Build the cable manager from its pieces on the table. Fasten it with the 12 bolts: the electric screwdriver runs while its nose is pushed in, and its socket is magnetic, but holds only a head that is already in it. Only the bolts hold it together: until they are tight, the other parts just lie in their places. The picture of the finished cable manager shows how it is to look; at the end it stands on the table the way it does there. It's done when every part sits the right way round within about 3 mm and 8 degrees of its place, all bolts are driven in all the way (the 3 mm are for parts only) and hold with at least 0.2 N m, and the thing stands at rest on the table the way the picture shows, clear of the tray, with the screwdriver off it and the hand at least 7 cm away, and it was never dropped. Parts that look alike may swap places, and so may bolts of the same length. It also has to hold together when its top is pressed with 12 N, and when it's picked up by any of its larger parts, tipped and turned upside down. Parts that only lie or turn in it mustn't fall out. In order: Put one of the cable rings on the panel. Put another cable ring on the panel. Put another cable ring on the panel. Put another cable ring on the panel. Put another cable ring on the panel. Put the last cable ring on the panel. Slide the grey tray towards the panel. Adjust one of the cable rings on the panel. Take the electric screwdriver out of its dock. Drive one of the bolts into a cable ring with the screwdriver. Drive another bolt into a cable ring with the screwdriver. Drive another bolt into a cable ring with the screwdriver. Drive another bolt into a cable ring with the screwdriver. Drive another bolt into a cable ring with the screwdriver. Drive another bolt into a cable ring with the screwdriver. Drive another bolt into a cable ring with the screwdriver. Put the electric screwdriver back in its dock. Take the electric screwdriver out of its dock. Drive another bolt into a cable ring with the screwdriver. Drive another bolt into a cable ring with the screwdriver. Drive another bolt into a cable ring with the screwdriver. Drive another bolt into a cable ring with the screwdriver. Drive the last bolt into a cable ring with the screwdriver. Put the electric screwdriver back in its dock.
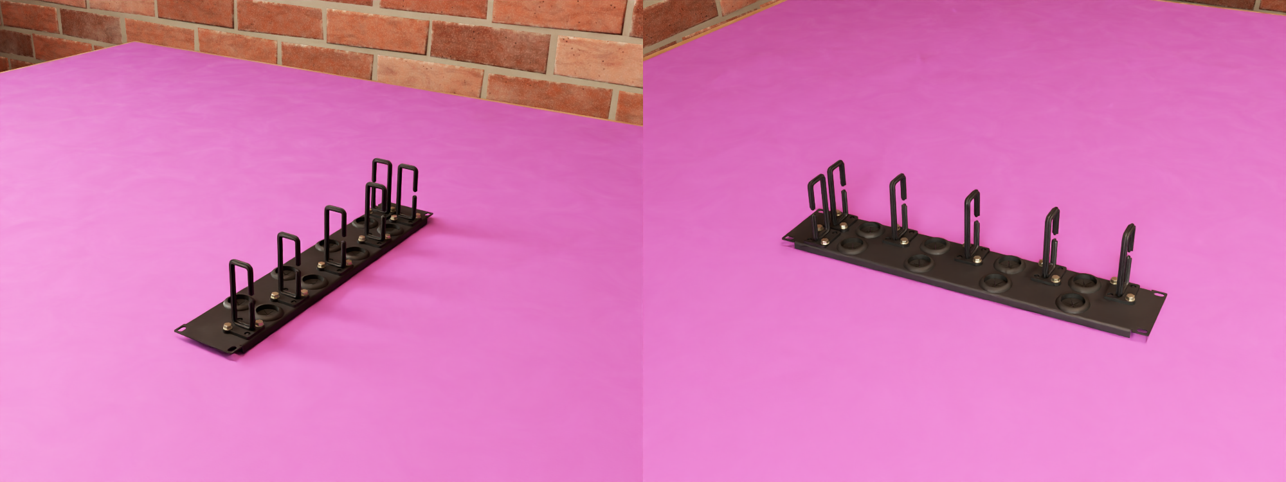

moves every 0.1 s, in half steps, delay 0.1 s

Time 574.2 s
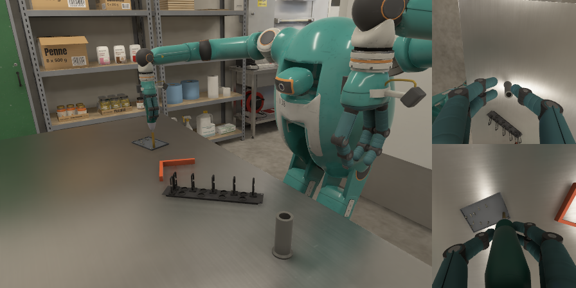C521 R431590564501600498548497412026t500478645i512521646m488521646e488529612 L559556372500600500415500448022t500520645i512481647m488482646e632507386

hold
hold
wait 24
R502500499i500480493
R503500497
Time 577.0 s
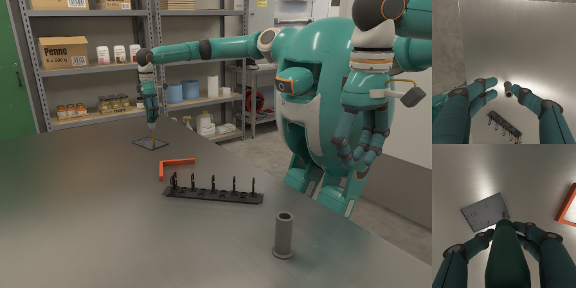C521 R431590564501600498548497412026t500478645i512521646m488521646e488528612 L559556372500600500415500448022t500520645i512481647m488482646e632507386

R507498496m500480493
R510498497
R511498494500498500500
R509500492500494500500i500480492
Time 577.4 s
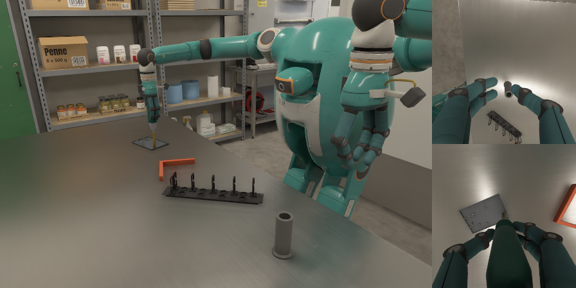C521 R433590563501600498548498413026t500478645i512521646m488521646e489528613 L559556372500600500415500448022t500520645i512481647m488482646e632507386

R505498496500488500500
R502498499500480500500
R499496498500478500500
R497492497500478500500
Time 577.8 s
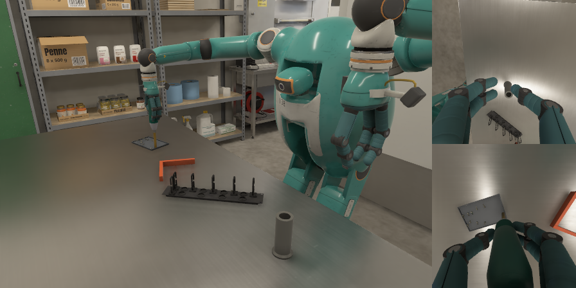C521 R433590562501600498557498418026t500478645i512521646m488521646e489528613 L559556372500600500415500448022t500520645i512481647m488482646e632507386

R500482500499484498500
R501472504499492498500
R496466511494504502500
R490466516490514503500
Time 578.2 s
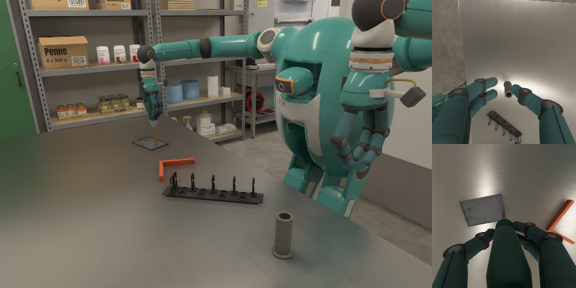C521 R433585563501600496564497423026t500478645i512521646m488522646e489526614 L559556372500600500415500448022t500520645i512481647m488482646e632507386

R485470523480524504500
R479472525470534504500
R479480531463542505500
R480488532458546503500m500480492
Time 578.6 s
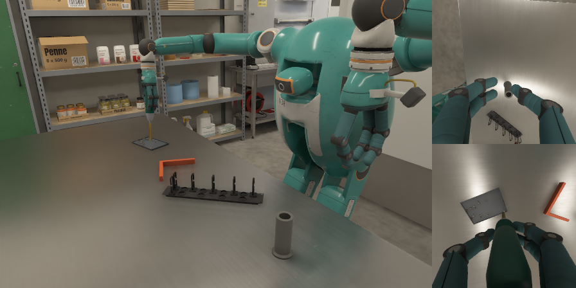C521 R429580567496598480548484414026t500478645i512521646m488521646e493522619 L559556372500600500415500448022t500520645i512481647m488482646e632507386

R487496534459544500500
R492502535457542499500
R501510536456538497500
R508514538458534496500
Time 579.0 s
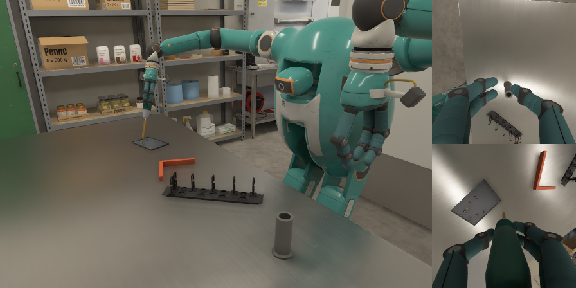C521 R426580574485587454519457412026t500478645i512521646m488521646e502517628 L559556372500600500415500448022t500520645i512481647m488482646e632507386

R516524541458530493500e536482525
R524532545457526492500
R532540549457524492500
R540550552457522492500e550562539
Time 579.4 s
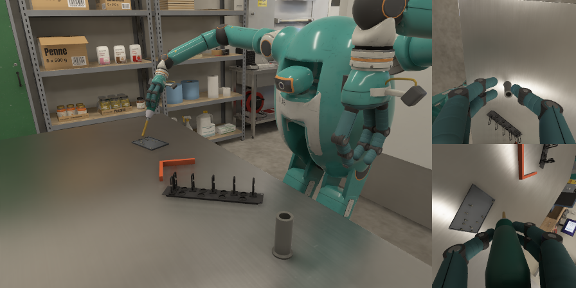C521 R430585582477570433498431428026t500478645i512521646m488521646e510514634 L559555372500600500415500448022t500520645i512481647m488482646e632507386

R543548555459518495500
R547550557463514496500
R550560555471510496500
R543550545475506498500e542578510
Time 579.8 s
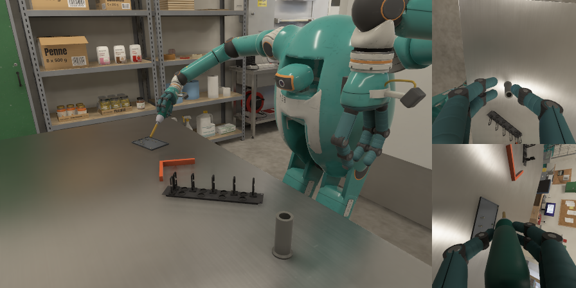C521 R439597594470550419487414451026t500478645i512521646m488521646e521529641 L559556372500600500415500448022t500520645i512481647m488482646e632507386

R534546534482504500500
R523540525489502499500
R510520512494500502500
R507518505
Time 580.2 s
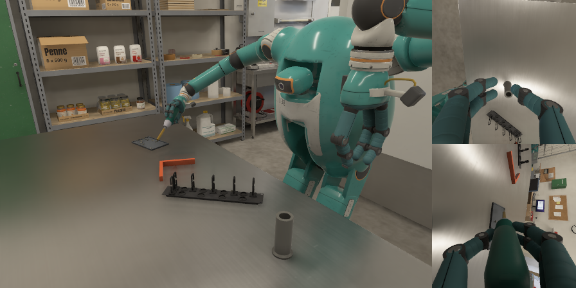C521 R445605601468540414486409462026t500478645i512521645m488521646e528543642 L559555372499600500415499448022t500520645i512481647m488482646e632507386

hold
hold
hold
hold
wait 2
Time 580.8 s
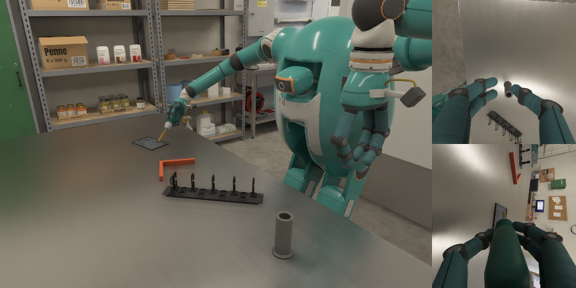C521 R446607601468540414486408462026t500478645i512521645m488521646e528545641 L559556372500600500415500448022t500520645i512481647m488482646e632507386

hold
hold
Rm500481493
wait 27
Rt500526488
hold
hold
hold
hold
hold
hold
hold
hold
hold
hold
R502494499
R499488498
R492474496498502501500
R482460494497504505500
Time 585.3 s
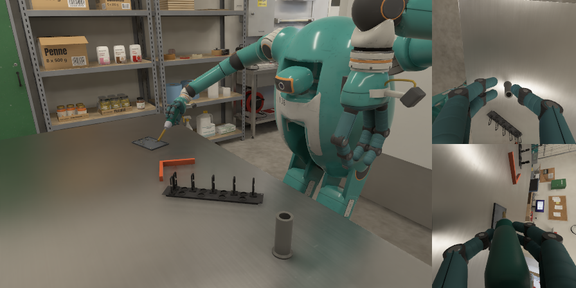C521 R445605601467540414486408463026t500478645i512521645m488521646e528543642 L559556372500600500415500448022t500520645i512481647m488482646e632507386

R469446487493506511500
R458436480493508514500
R447430474491510518500
R439430473491514518500
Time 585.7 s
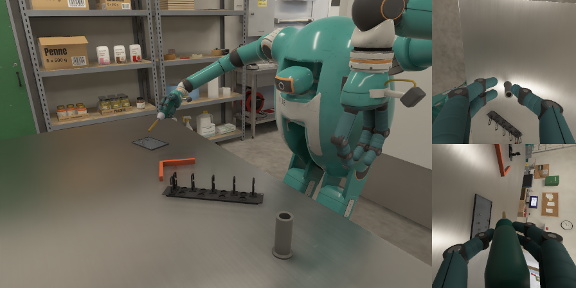C521 R438593598460534414492406467026t500478645i512521645m488521646e528541643 L559556372500600500415500448022t500520645i512481647m488482646e632507386

R438432468491516518500
R441432463490518516500i500481493
R440434464491520515500
R438434468492522512500
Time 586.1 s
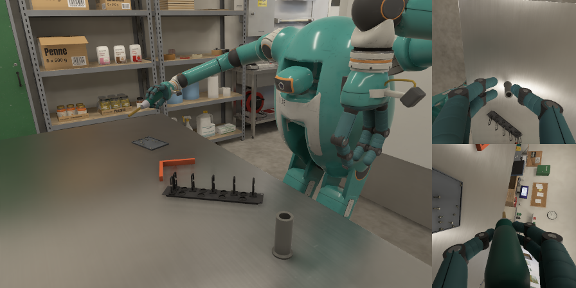C521 R424579591447522418500403474026t500478645i512521646m488521646e526540642 L559556372500600500415500448022t500520645i512481647m488482646e632507386

R439438470493524511500
R441440466492526509500
R440444464492530506500
R437450464494532502500
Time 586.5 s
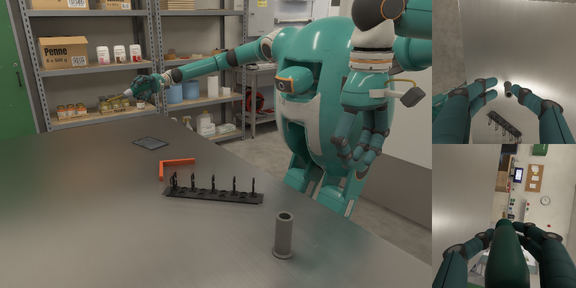C521 R410566584431514429503402479026t500478645i512521646m488521646e523540640 L559556372500600500415500448022t500520645i512481647m488482646e632507386

R437458461496536495500
R439466457498538488500
R447478458500536482500
R454490460502534477500
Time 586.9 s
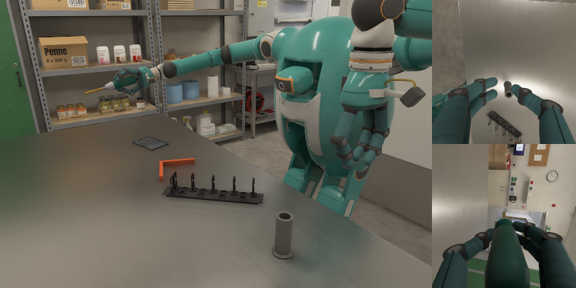C521 R395558575415518451490402482026t500478645i512521646m488521646e512533635 L559556372500600500415500448022t500520645i512481647m488482646e632507386

R466502466505530475500
R478510474507524474500
R491520479509520470500e462448467
R501528479510518465500
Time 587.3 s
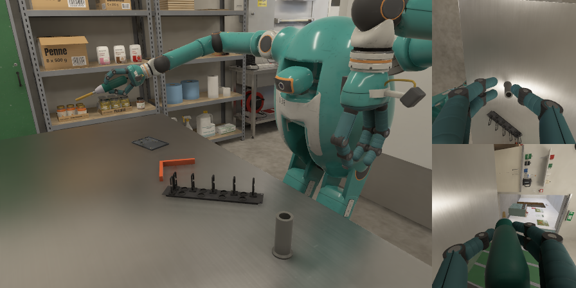C521 R390560569412537469468407482026t500478645i512521646m488521646e501519627 L559556372500600500415500448022t500520645i512481647m488482646e632507386

R513538471512514461500
R523530468513510459500
R537544467515504452500
R546546467516500448500
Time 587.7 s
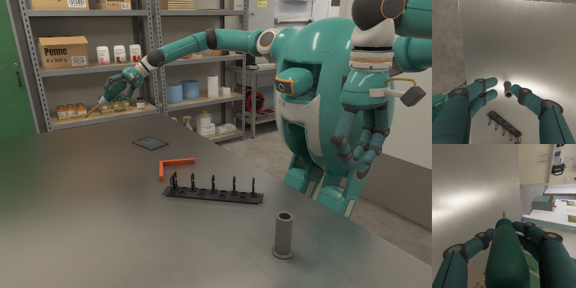C521 R395570563426565481439424477026t500478645i512521646m488521646e495518621 L559556372500600500415500448022t500520645i512481647m488482646e632507386

R555542470518496444500
R567536471520492442500
R575526477520488442500
R577518483518484444500
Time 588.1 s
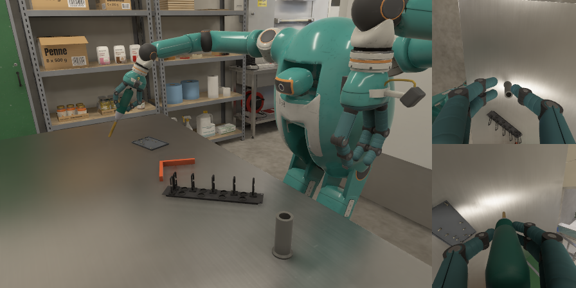C521 R407578558456589488418455466026t500478645i512521646m488521646e490519615 L559556372500600500415500448022t500520645i512481647m488482646e632507386

R574514489516482448500
R569516492516482453500
R553520498513486466500
R534522500508490478500
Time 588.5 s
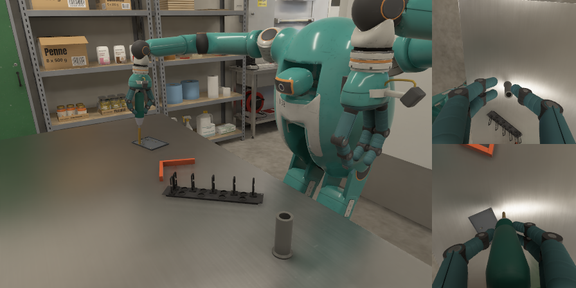C521 R424582556492600497413491451026t500478645i512521646m488521646e485521608 L559556372500600500415500448022t500520645i512481647m488482646e632507386

R517520502504496489500
R507514502
R501506502
R500502500500500500500
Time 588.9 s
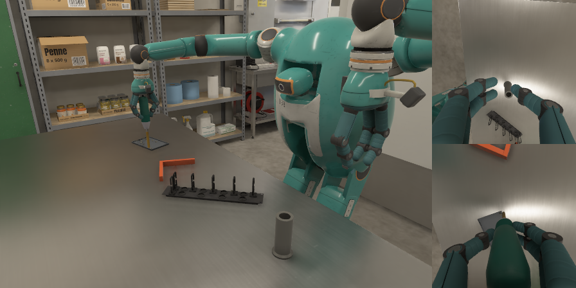C521 R427586556499600499415499448026t500478644i512521646m488521646e484523605 L559556372500600500415500448022t500520645i512481647m488482646e632507386

R500498500
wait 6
R500498500
hold
hold
hold
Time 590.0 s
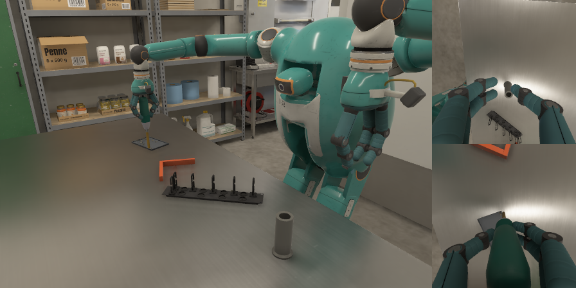C521 R427586556499600499415499448026t500478644i512521646m488521646e484524605 L559556372500600500415500448022t500520645i512481647m488482646e632507386

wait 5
R500498500
R502504499
R503508497
R506512498i500480492
R507510499
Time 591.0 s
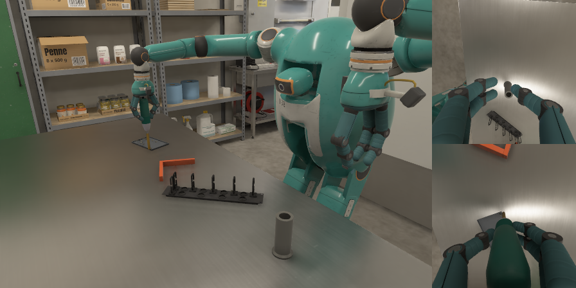C521 R427588556500600499415499448026t500478644i512521646m488521646e484524605 L559556372500600500415500448022t500520645i512481647m488482646e632507386

R508504504
R510500510
R510500512
R510500512
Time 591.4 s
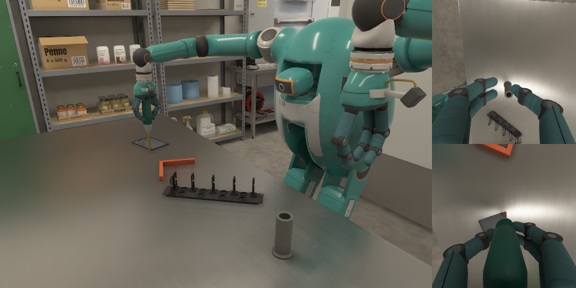C521 R429589557499600499415499448026t500478645i512521645m488521646e485524607 L559556372500600500415500448022t500520645i512481647m488482646e632507386

R510500512i500481493
R510500512
R509496511
R510490510m500482494
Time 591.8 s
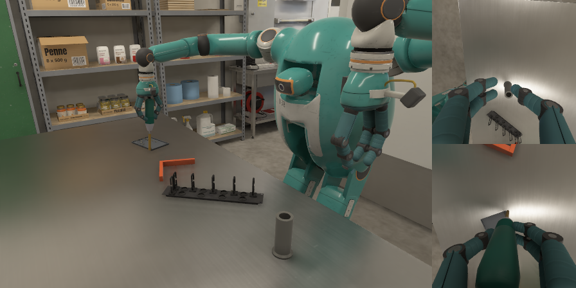C521 R431589559498600498415498448026t500477645i512521645m488520645e487523610 L559556372500600500415500448022t500520645i512481647m488482646e632507386

R509476508e503482503
R507466505
R499462498502500499500m500481493
R499474498m500480493
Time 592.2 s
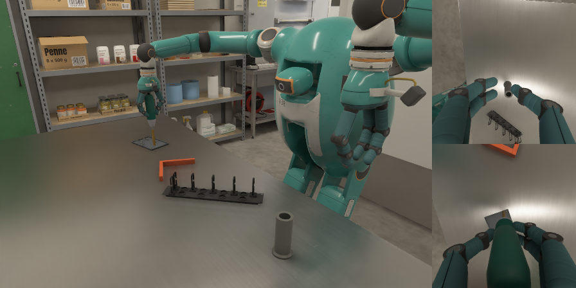C521 R432584561499600499415499448026t500478644i512522646m488521646e488520611 L559556372500600500415500448022t500520645i512481647m488482646e632507386

R497484497
R500492500
hold
hold
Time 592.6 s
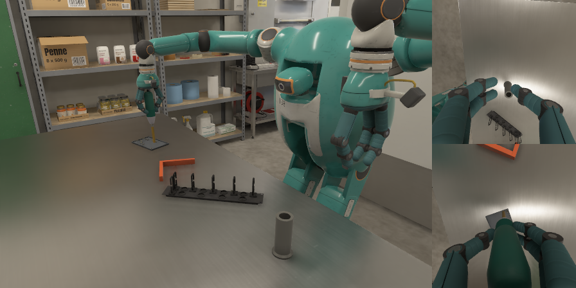C521 R432582560500600500415500448026t500479644i512522646m488521646e487519611 L559556372500600500415500448022t500520645i512481647m488482646e632507386

hold
hold
hold
hold
Rt500525489
hold
hold
hold
hold
hold
hold
hold
hold
hold
hold
hold
hold
Rm500480492
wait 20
R500490500
R498482501
R494478499500498503500
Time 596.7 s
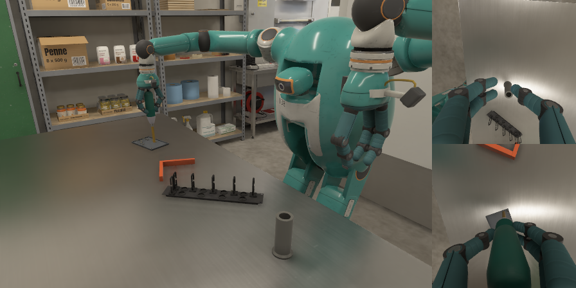C521 R432581560500600500415500448026t500478644i512522646m488521646e487519611 L559556372500600500415500448022t500520645i512481647m488482646e632507386

R493480498
R491490495500498503500
R488502495501496502500
R487518497
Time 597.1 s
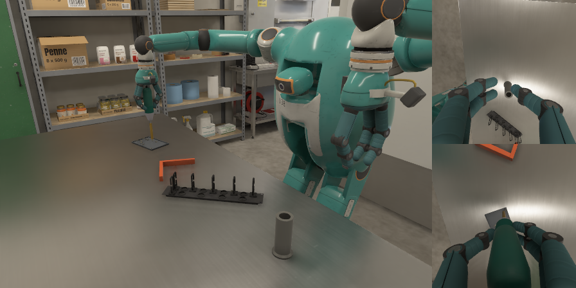C521 R430578560498600499415498447026t500478644i512522646m488521646e487518610 L559556372500600500415500448022t500520645i512481647m488482646e632507386

R488528502501498502500
R491530508
R492524509
R494514508
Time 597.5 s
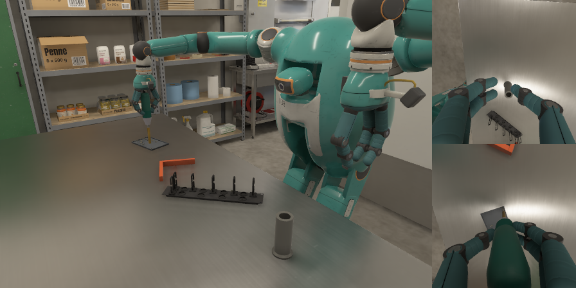C521 R428583560498600500416498445026t500478644i512522646m488521646e486521609 L559556372500600500415500448022t500520645i512481647m488482646e632507386

R497508505
hold
hold
hold
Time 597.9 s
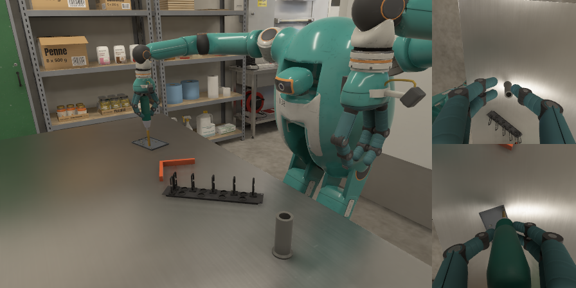C521 R427586561497600500416498445026t500478644i512522646m488521646e486522609 L559556372500600500415500448022t500520645i512481647m488482646e632507386

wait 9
Rm500479492
R500498500
hold
hold
hold
hold
hold
R503498497
R505500493
R506504492
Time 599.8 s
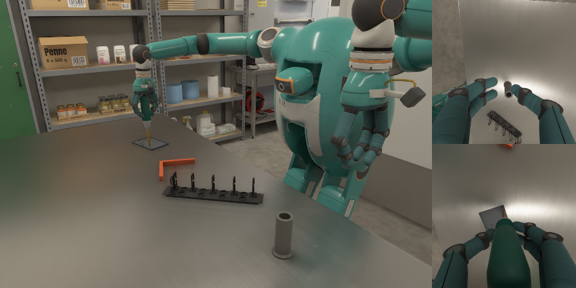C521 R427586561497600500416498445026t500478644i512522646m488521646e486522609 L559556372500600500415500448022t500520645i512481647m488482646e632507386

R508506491499500498500
R506502492
hold
R502498499
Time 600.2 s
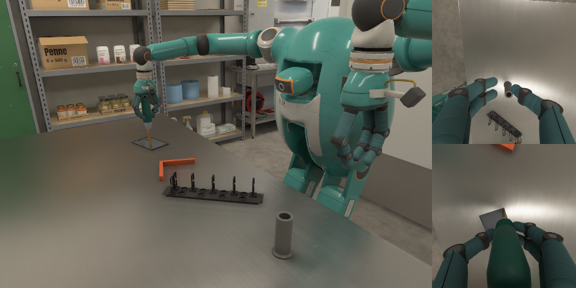C521 R428587559498600500416498445026t500478644i512522646m488521646e486523609 L559556372500600500415500448022t500520645i512481647m488482646e632507386

hold
R503498503
R502498506
R502498506500508500500
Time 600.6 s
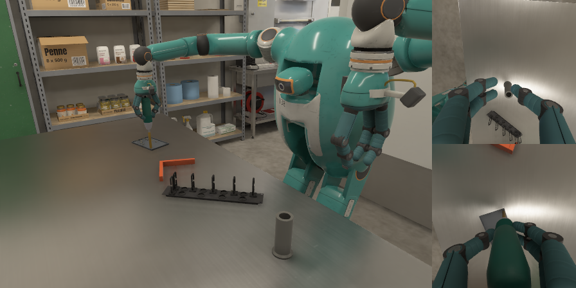C521 R429588560498600500416498445026t500478644i512522646m488521646e486523609 L559556372500600500415500448022t500520645i512481647m488482646e632507386

R504498505500516500500
R503498503500520500500
R503498503500524500500
R503498503500542500500
